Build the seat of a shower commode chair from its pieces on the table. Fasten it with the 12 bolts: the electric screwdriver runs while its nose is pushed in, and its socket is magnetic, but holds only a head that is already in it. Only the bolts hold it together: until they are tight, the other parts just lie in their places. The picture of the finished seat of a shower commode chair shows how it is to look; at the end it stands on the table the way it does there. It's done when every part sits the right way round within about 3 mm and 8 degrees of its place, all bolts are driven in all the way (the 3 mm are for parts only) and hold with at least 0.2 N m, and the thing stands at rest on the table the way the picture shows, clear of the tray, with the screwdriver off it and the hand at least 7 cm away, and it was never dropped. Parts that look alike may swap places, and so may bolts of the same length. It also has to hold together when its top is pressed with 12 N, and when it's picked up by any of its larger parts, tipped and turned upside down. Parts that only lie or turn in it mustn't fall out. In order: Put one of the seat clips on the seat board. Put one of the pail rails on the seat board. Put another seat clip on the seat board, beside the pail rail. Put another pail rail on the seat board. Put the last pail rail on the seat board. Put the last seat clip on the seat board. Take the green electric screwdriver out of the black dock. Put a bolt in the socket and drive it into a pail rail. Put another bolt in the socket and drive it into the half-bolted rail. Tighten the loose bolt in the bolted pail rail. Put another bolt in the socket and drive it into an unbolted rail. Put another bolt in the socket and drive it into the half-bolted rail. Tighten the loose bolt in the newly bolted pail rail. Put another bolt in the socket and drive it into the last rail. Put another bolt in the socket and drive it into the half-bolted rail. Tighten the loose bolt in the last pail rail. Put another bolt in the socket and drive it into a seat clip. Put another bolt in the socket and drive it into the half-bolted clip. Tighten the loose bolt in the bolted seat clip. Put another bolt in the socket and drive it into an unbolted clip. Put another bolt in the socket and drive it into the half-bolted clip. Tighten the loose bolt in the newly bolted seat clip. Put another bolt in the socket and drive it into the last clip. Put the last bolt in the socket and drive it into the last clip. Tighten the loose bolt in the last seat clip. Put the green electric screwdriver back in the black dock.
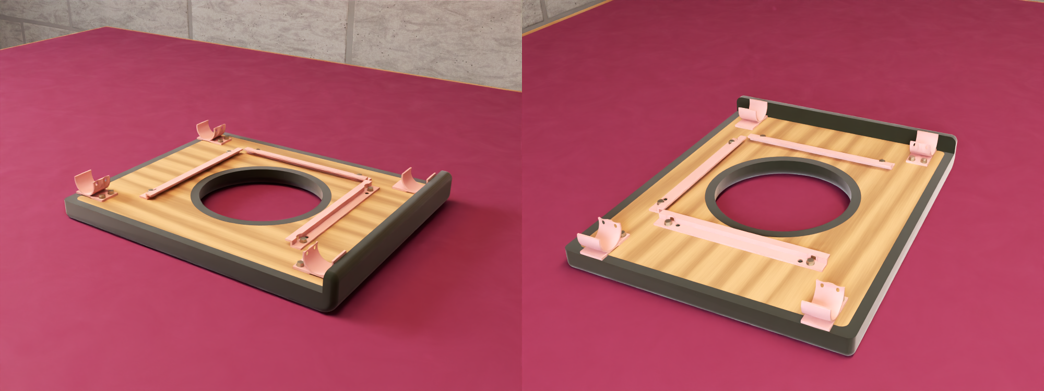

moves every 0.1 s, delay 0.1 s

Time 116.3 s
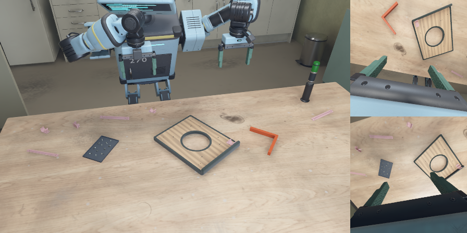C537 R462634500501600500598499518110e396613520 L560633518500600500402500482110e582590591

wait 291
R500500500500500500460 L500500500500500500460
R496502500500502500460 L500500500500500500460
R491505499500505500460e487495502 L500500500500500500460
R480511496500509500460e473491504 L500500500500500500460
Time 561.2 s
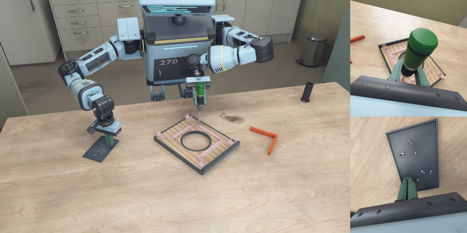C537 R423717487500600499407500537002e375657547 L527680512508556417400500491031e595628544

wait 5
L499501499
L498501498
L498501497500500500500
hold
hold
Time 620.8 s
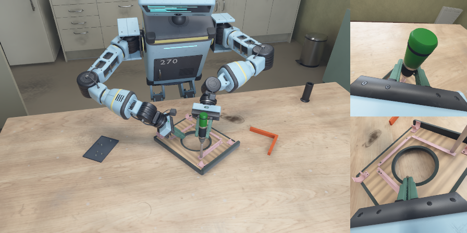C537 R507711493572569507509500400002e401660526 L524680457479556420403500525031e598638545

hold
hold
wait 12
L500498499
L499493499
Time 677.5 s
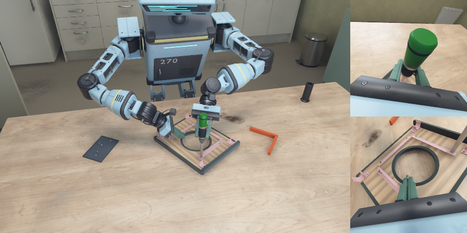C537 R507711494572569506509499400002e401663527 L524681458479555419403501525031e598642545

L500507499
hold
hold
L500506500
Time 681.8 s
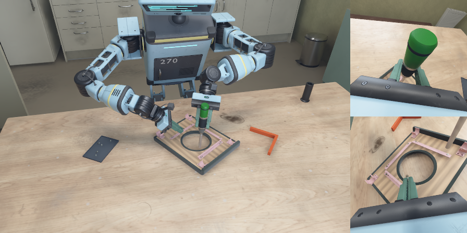C537 R503700496573568509502512401002e394656530 L524669462484564424401490512031e597634545

R490490512514507499500 L499494529518476510500
R501500508507503500500 L499494529517474509500
R505504503 L499493528516473508500
R504504501 L498493528515473506500
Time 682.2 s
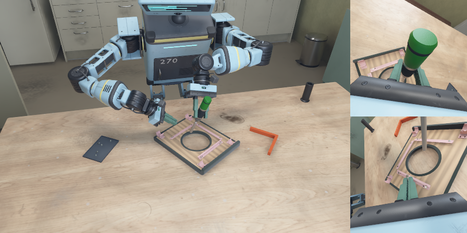C537 R499696501574565514493529405002e391656531 L523667475499580440407478472031e591630542

L498494529514472505500
L496497525511477504500
L495502518507484502500
L495505510504491501500
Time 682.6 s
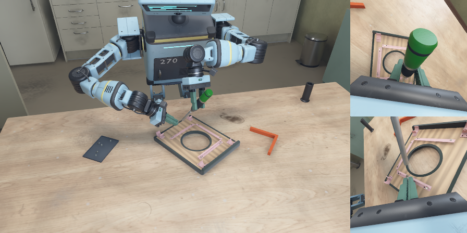C537 R500697501574565514493529405002e392656531 L521665486512590458426480436031e584628541

L496506504
L498504502
L499501501
hold
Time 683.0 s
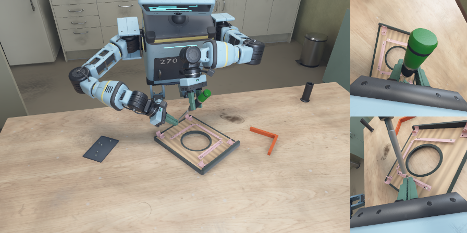C537 R500697501574565514493529405002e392656531 L520667487513591460428481433031e583629540

hold
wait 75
L500501499
L500504498
L499506499
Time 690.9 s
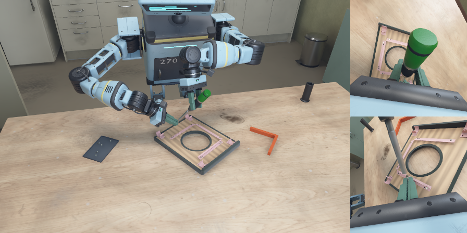C537 R500697501574565514493529405002e392656531 L520668487513591460428481433031e583630540

R500499500 L498504500
L498503501
L498502502
L498502502
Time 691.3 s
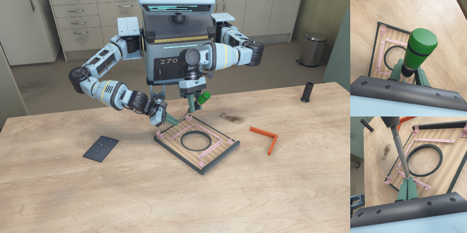C537 R500697501574565514493529405002e392656531 L519670487513591460428480433031e582630540

hold
L499501501
hold
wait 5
L500499499
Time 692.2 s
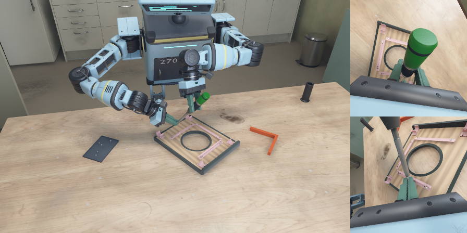C537 R499697501574566514493529405002e392656531 L519670487513591460428480433031e582631540

L501499499
L501500500
L500500502
L499499502
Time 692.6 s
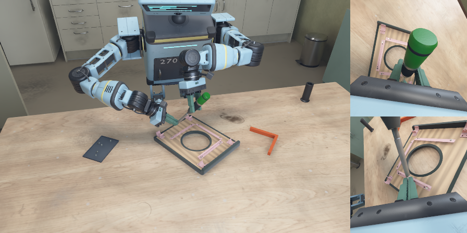C537 R500697501574566514493529405002e392656531 L519670487513591460428480433031e583631540

L498499501
L498499500
L499499499498503501500
L499499498494509504500
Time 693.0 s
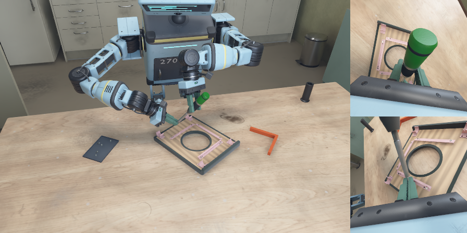C537 R499697501574565514493529405002e392656531 L519670487510590457426479437031e583631540

L499500498491514506500
L499499499490515506500
L499498499490515506500
R500500501 L498498499490515505500
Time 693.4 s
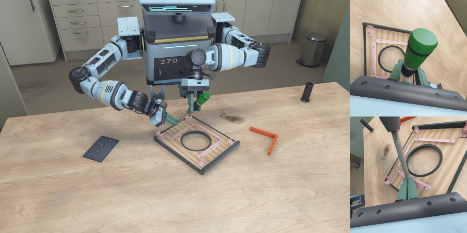C537 R500697501574565514493529405001e392656531 L518670487494584446417466456031e593634543

L498498499490515505500
L498498499490516506500
L498498499490516506500
L498498499490515505500
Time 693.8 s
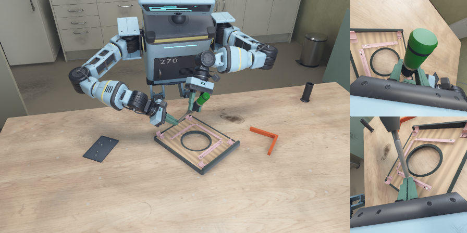C537 R500697501574565514493529405002e392656531 L517670486473574439413454482031e603639548

L498498500490515505500
L498498500490515506500e519509513
L498498500490515506500
L498498500490515506500
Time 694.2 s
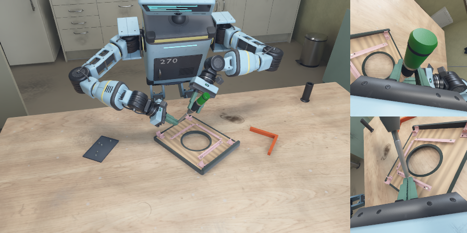C537 R500697501574565514493529405001e392656531 L516669486450561438417445512031e611644553

L498497500490515506500
L498497500490515505500
L498498501490515505500
L498498501490516506500
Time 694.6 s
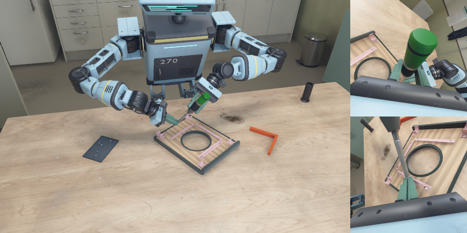C537 R500697501574566514492529405001e392656531 L515668487434549443426442535031e617647558

L499498501492512505500
L500498500
hold
L500498499499500500500
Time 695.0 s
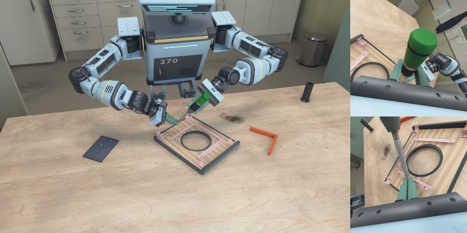C537 R500697501574565514493529405002e392656531 L515668487426542448434442547031e619648560

hold
L501499499
hold
hold
hold
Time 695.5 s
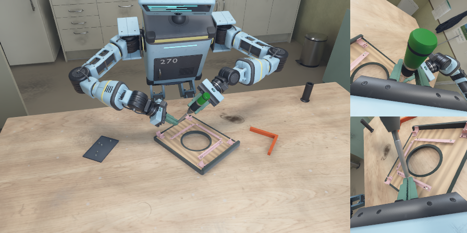C537 R500697501574565514493529405002e392656531 L515668487426542448434442547031e619648560

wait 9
L501499500
L501499501
hold
R500501500500500500514
R500501500500500500508
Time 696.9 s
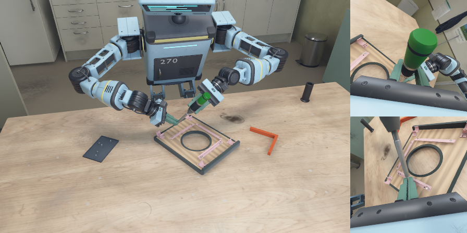C537 R500697501574565514493529405008e392656531 L515668487426542447434442547031e619648560

R500500500
hold
hold
hold
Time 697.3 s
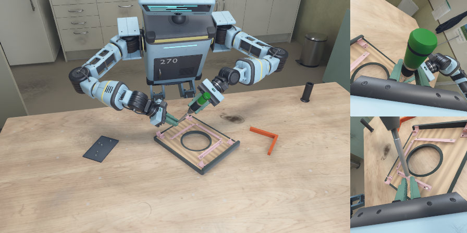C537 R500697501574565514493529405009e392656531 L515668487426542447434442547031e619648560

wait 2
R498498500
R495494499
R491492499498498500500 L499498502501499500500
R485492498492493500500 L499494506502495499500
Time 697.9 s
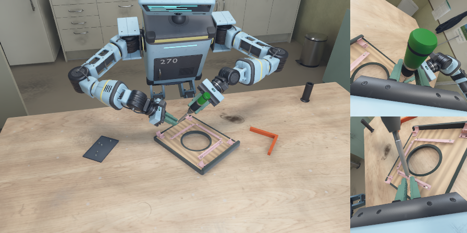C537 R498695501574566514494528404009e390655532 L515668487426542447433442547031e619648560

R481494498485486500500 L500488512503490498500
R479499499478480501500e490494506 L501481520506483497500
R480503500474475501500 L502477526507477496500
R480504500473473501500 L500477529505474495500
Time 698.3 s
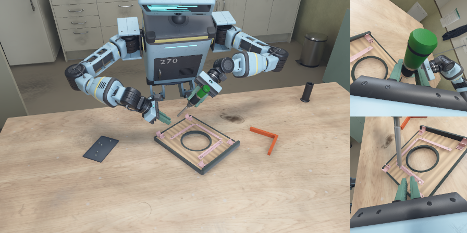C537 R489694500570570514521498402009e386654534 L516661495442550435422442525031e618646559

R480505500473472502500 L500484531502475492500
R481505499474472502500 L502496531499479487500
R482505499475471502500 L504509532496484481500
R482505499475470502500e494495505 L505520531495489475500
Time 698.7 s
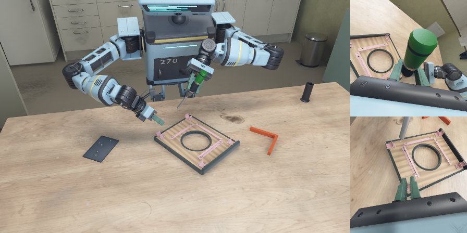C537 R481696500562577512558465427009e383654537 L516658508475556421409458499031e607639550

R480504499476470502500 L504527530496492471500e457478478
R480503499477469502500 L502531528498494472500e452471480
R481505500478469502500 L502530523499496476500e454471484
R481505500478468503500 L502527514500497485500e467480490
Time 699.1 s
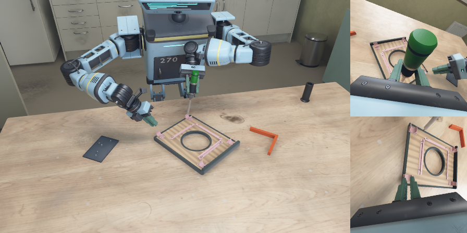C537 R471699500554584511584449482009e380652539 L518672520506555417400497491031e588629542

R481503500479468503500e494497505 L501521506500499493500e481488496
R482501498479467502500 L501513502e491490499
R481505498480467503500 L501509502e496493500
R480506499482467504500e496497505
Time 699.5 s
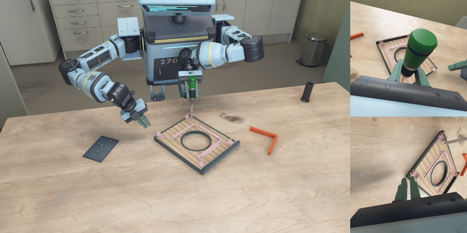C537 R464700499546588509582453532009e378652541 L518677521508555417400500491031e583625541

R480502498482466503500 L500499500e500498500
R481504498483465503500
R481507500485465504500e496498504
R480502498484465504500
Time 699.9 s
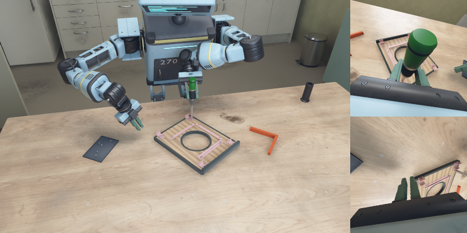C537 R455702498537593507550474583009e376650543 L518677521508555417400500491031e583624541

R480503499485465504500
R481504500487464504500
R481503500487464504500
R480504499488464505500
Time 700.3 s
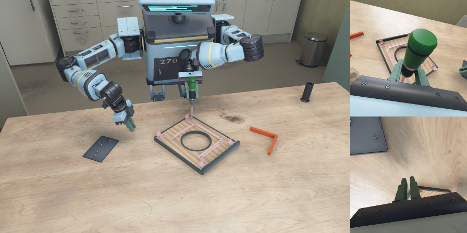C537 R446704498528596505501495600009e374649546 L518677521508555417400500491031e582624541

R480503499489463505500
R480503499490463505500e496494505
R480503499491463505500
R480503499491463505500
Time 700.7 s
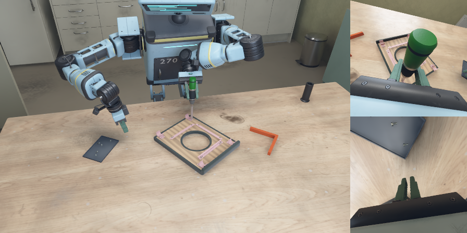C537 R437705497518598503448507585009e372647548 L518677521508555417400500491031e582623541

R480504501492462505500
R480502500493462505500
R480502499495462505500
R481503498495462506500
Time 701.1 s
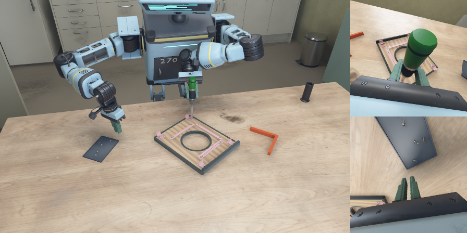C537 R429706497509600501410508543009e370647551 L518677521508555417400500491031e582624541

R482504498496463506500
R482506499497465506500
R484508499498470505500
R490513500499481503500e499499501
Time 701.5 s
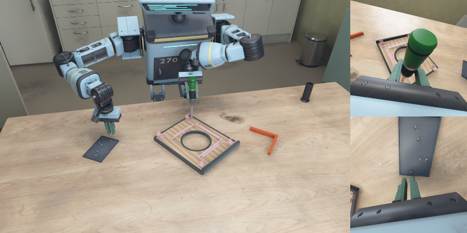C537 R422708496502600500400502500009e369647552 L518677521508555417400500491031e582624541

R496516500500492501500
R499513500
R500508501500499500500
hold
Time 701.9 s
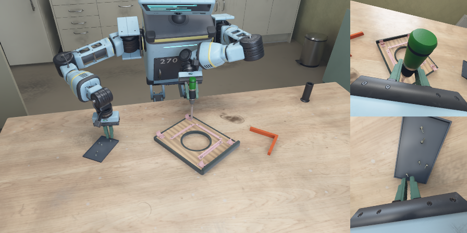C537 R421714496501600500400501492009e369647552 L518677521508555417400500491031e582624541

hold
hold
hold
hold
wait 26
